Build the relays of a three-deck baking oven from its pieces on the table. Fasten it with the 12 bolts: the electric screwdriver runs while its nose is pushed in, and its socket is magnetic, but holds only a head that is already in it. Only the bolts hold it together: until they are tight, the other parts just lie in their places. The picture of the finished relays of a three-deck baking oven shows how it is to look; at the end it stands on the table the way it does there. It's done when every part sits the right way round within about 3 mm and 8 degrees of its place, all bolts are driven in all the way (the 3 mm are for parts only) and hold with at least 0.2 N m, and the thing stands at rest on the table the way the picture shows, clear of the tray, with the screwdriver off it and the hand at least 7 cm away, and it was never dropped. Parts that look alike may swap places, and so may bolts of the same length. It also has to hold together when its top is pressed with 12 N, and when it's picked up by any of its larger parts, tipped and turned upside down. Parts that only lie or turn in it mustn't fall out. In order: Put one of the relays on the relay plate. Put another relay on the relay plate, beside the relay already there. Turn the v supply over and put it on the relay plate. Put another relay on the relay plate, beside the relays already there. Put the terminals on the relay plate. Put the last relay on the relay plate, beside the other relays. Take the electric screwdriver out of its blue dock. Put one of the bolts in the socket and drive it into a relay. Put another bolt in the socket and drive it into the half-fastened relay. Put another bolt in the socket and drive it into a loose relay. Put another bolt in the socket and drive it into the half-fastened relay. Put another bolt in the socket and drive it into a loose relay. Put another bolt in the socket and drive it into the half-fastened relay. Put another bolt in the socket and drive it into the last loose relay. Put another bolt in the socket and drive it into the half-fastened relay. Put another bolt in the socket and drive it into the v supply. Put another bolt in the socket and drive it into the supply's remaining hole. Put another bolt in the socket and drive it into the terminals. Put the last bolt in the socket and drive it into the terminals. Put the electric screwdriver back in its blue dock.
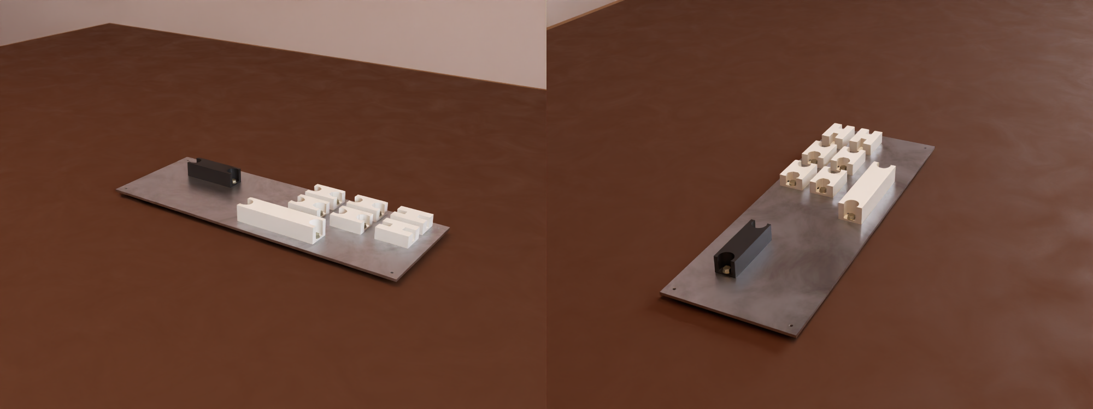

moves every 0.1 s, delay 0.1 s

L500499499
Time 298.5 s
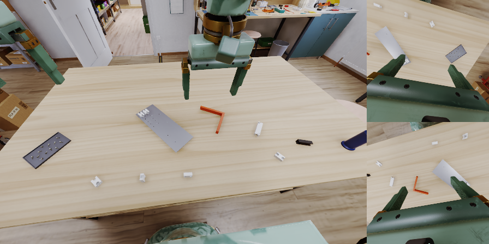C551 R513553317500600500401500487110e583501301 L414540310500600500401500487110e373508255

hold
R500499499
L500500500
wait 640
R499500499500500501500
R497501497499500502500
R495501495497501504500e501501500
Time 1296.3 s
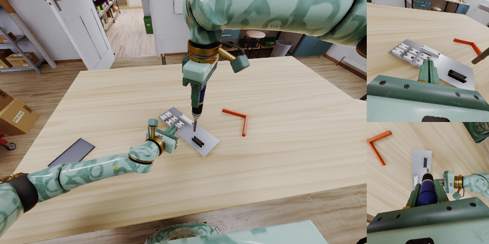C551 R502563326500600500456500410033e573512309 L485612334539532586591500459002e396589261

R454498518501500500500 L487495494512494495500
R456503517 L493497496506497497500
R464506515 L497499498503499499500
R474507511
R484506506
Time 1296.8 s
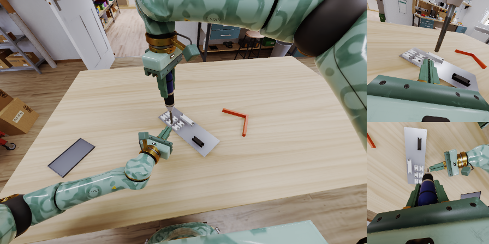C551 R483564334501600500456500410033e553513311 L481611332535520592594500465002e396593254

R493503503
R498501501
hold
R500500499 L500499500
hold
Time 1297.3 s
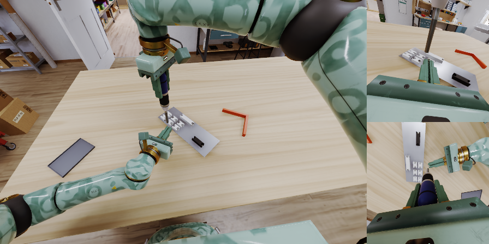C551 R479566335500600501456501410033e548515311 L481611332535520592593500465002e395593254

hold
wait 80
R501498498
R501499497500501500500
R503500495
R504501494500502500500
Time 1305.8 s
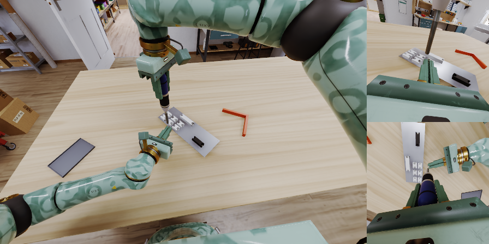C551 R480567334500600501455501411033e549515311 L481611333535520592593500464002e395593254

R503502495
R501502496500501500500
R500502497 L500499499
R500501498
R500500499
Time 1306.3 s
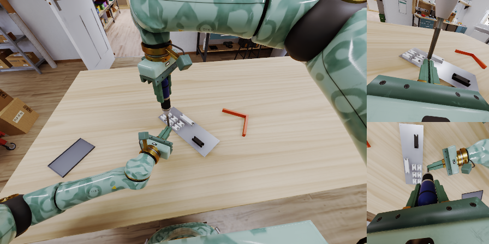C551 R481568332500600501454501411033e550515311 L481610332535520592593500465002e395593254

R500500499
R500500499500497500500
R501500499500493500500
R501500499500489500500
R501500499500486500500
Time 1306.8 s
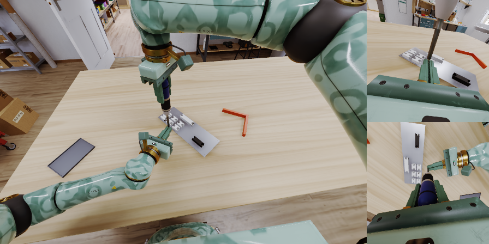C551 R481569332500600501462501407033e551517312 L481611332535521591593500464002e395593254

R501500500500483500500
R501500500500482499500
R501500499500483500500e500511502
R501499499500484500500 Le501502497
R501499499500487500500
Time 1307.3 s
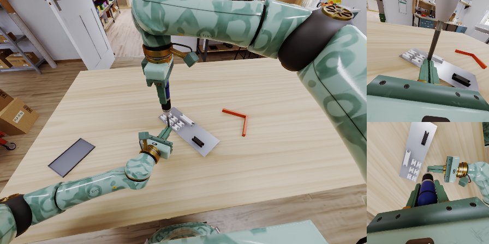C551 R481569332500600501493501400033e551522313 L481611333535520592593500464001e396593254

R500500499500492499500
R500497500
R500497499
hold
hold
hold
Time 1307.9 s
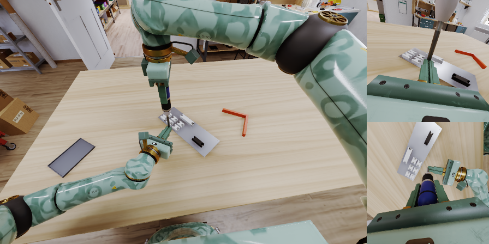C551 R481569332500600500500500400033e551522313 L481610332535520592593500464001e396593254

hold
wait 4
L500500499500500500514
L500500499500500500512
hold
hold
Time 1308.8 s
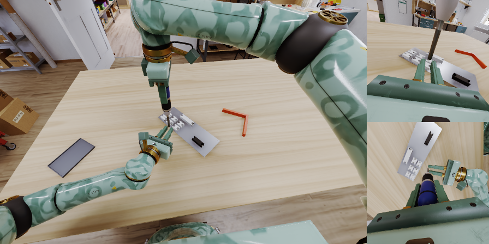C551 R481569332501600501500501400033e550522313 L481611332535520592593500464013e396593253

hold
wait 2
R500497499
R500495499
R502492503
R503491508
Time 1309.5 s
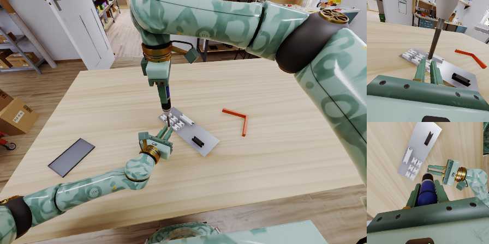C551 R481568332501600500500500400033e550521313 L481611332535520592593500464013e396593253

R504493510
R503496508
R502498504
R501498501
hold
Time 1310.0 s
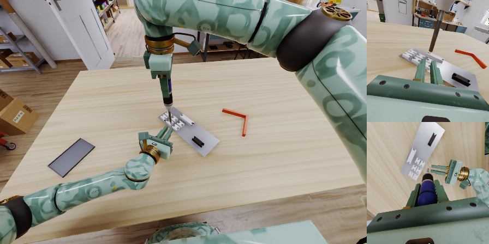C551 R482566336501600500500500400033e550521312 L481611332535520592593500464013e396593253

hold
hold
hold
hold
hold
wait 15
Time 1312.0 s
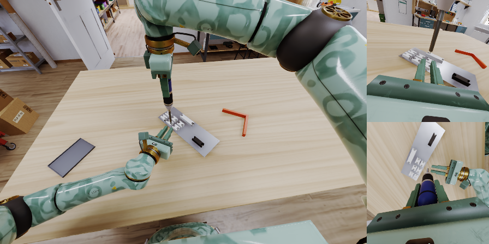C551 R482566336501600501500501400033e550521312 L481611332535520592593500464013e396593253

R503499499500501500500
R506500498500503500500 L499499499
R513502496500507500500 L499498497499500500500
R521504493500512500500 L499497495499500500487
R529510491500516500500 L502496493496502502500
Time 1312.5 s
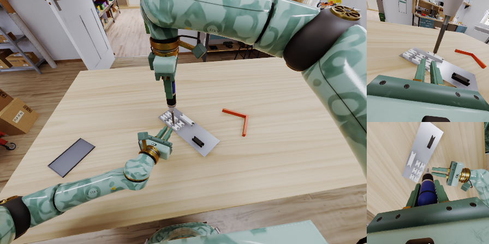C551 R488568335501600501489501401033e557520313 L480610331535521591593500464000e395593253

R534516489500519500500 L505497491492504503500
R535519488500519500500 L511498493486507506500
R533520489499517500500 L518498495481510510500
R527517492499513500500 L525502498478512512500
R520513494499509500500 L528507501477512513500
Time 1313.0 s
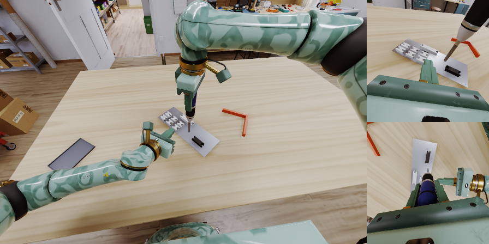C551 R505578330500600501460501408033e575523311 L488610329542549576587500452000e395585265

R511508496 L526512505480510512500
R504503497500501500500 L522514509486507509500
R501499498 L517515511491504506500
L513514511
L509512508498501501500
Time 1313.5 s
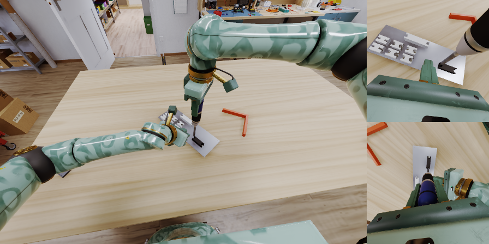C551 R508580329500600500456500410033e578524310 L499617334541571558581500442000e407577280

L505509505
L502504503
hold
hold
hold
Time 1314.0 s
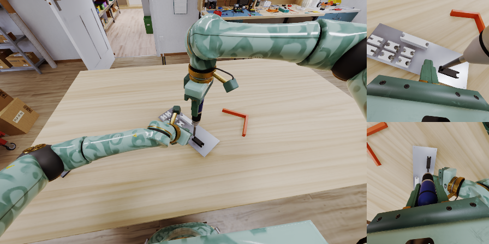C551 R508580329500600500456500410033e578524310 L500620336541571557581500441000e409578280

hold
hold
hold
hold
hold
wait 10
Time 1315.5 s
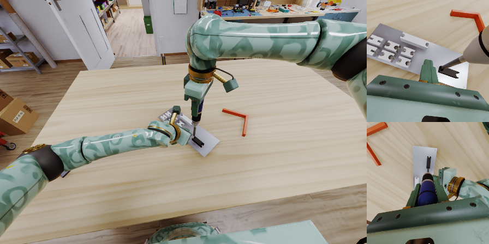C551 R508580329500600500456500410033e578524310 L500620336541571557581500441000e409578280

hold
hold
hold
hold
hold
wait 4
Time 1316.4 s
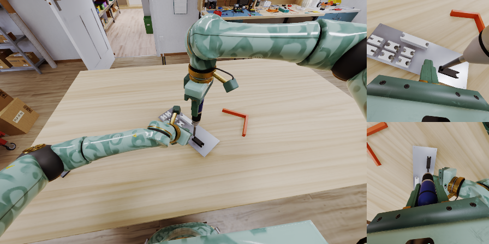C551 R508580329500600500456500410033e578524310 L500620336541571557581500441000e409578280

hold
hold
hold
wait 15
R500500499
R500502499
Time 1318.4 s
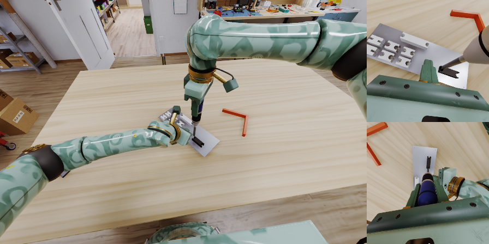C551 R508580329500600500456500410033e578525310 L500620336541571557581500441000e409578280

R500504500
R500504500
R500503499
R499503498
R500503498
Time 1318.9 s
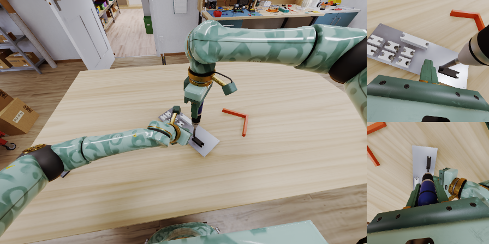C551 R507583329500600500456500410033e578526311 L500620336541571557581500441000e409578280

R500503499
R500501499
R500500499
R500500499
R500500499
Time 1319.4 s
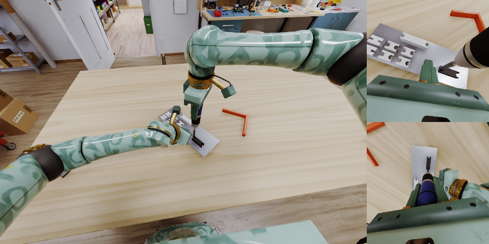C551 R507585329500600500456500410033e578527311 L500620336541571557581500441000e409578280

R500500499
R500500499
hold
R500499499
R500499499
R500500499
